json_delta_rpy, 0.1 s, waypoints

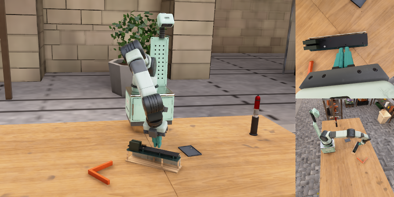R 529 -71 127, -33 21 -92, 53 85 0, 6. Camera 1820 -398 693, -94 20 -26, 20 98 3

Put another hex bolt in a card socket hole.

{"arm": {"position": {"x": 2.9, "y": 0.3, "z": -5.9}, "rotation": {"roll": 1.1, "pitch": 1.9, "yaw": -2.3}, "grip": 0.00}}
